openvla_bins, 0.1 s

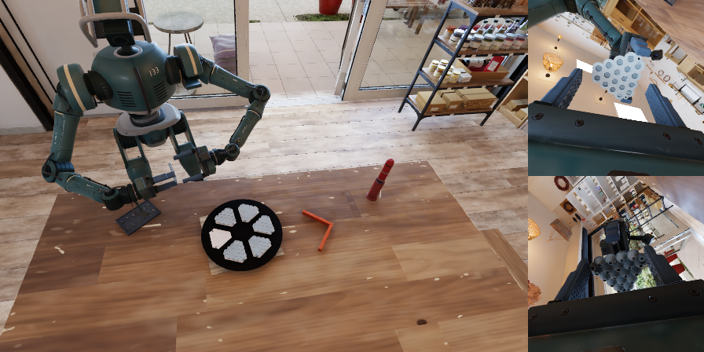R -341 12 1049, 88 -33 33, -20 38 90, 77. L -315 -27 1072, -88 33 -34, 43 86 -27, 92. Base. Camera 983, 4 -66 -75

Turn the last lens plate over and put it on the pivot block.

128 128 128 128 128 128 168 124 130 126 129 128 128 212 128 128 128
